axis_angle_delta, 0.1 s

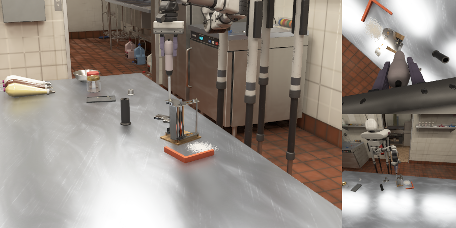R 661 456 337, 4 8 -100, 87 -50 -1, 35. Base. Camera 1283 2101 648, -34 -89 -30, -93 36 -1

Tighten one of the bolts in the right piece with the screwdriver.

position: 0.2 0.3 -0.5; rotation: -0.95 -0.31 -0.08 0.5; gripper: 0.0
base: 0.0 0.0 0.0
